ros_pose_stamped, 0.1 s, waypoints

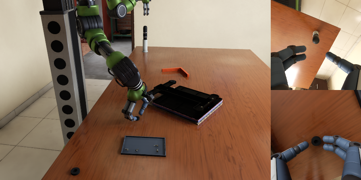R 285 -439 9, -3 -4 -100, -64 -77 5, 34, tips 0 -26 130, 12 25 131, -12 25 131. L 344 604 292, -1 0 -100, -9 100 0, 47, tips 0 33 129, 12 -31 130, -12 -31 130. Base. Camera 302 -1240 511, -2 90 -42, 100 2 -2
right_pose: {position: {x: 0.2846, y: -0.4393, z: 0.0092}, orientation: {x: 0.940, y: -0.341, z: -0.007, w: 0.021}}
right_gripper: {position: 0.0338}
right_thumb: {thumb_x: 0.0000, thumb_y: -0.0260, thumb_z: 0.1297}
right_index: {index_x: 0.0115, index_y: 0.0247, index_z: 0.1308}
right_middle: {middle_x: -0.0115, middle_y: 0.0250, middle_z: 0.1308}
left_pose: {position: {x: 0.3436, y: 0.6037, z: 0.2925}, orientation: {x: 0.045, y: -0.999, z: 0.001, w: 0.003}}
left_gripper: {position: 0.0465}
left_thumb: {thumb_x: 0.0000, thumb_y: 0.0327, thumb_z: 0.1292}
left_index: {index_x: 0.0115, index_y: -0.0310, index_z: 0.1304}
left_middle: {middle_x: -0.0115, middle_y: -0.0309, middle_z: 0.1304}
base: {forward: 0.0000, left: 0.0000, turn_left: 0.000}

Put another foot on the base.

right_pose: {position: {x: 0.2842, y: -0.4392, z: 0.0025}, orientation: {x: 0.941, y: -0.337, z: -0.002, w: 0.022}}
right_gripper: {position: 0.0339}
right_thumb: {thumb_x: 0.0000, thumb_y: -0.0261, thumb_z: 0.1296}
right_index: {index_x: 0.0115, index_y: 0.0246, index_z: 0.1307}
right_middle: {middle_x: -0.0115, middle_y: 0.0254, middle_z: 0.1307}
left_pose: {position: {x: 0.3433, y: 0.6037, z: 0.2927}, orientation: {x: 0.043, y: -0.999, z: 0.000, w: 0.002}}
left_gripper: {position: 0.0468}
left_thumb: {thumb_x: 0.0000, thumb_y: 0.0328, thumb_z: 0.1293}
left_index: {index_x: 0.0115, index_y: -0.0308, index_z: 0.1304}
left_middle: {middle_x: -0.0115, middle_y: -0.0311, middle_z: 0.1304}
base: {forward: -0.0003, left: -0.0001, turn_left: 0.000}
